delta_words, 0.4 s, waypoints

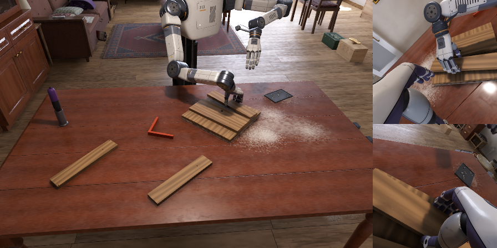R 247 803 1211, -4 100 5, 73 -1 68, 55, tips 15 13 124, 21 83 126, 4 83 125, -12 83 122, -27 88 110. L 353 646 1377, -4 100 -9, 19 10 98, 96, tips 15 12 123, 21 -106 124, 4 -106 125, -13 -107 122, -28 -104 102. Base. Camera 856, 0 62 78, 100 0 0

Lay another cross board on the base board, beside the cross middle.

R left 3 down 10 near 3 tipaway 0 close 15t502534492i499481498m500488498r501495499l500501500 L right 0 B500500500
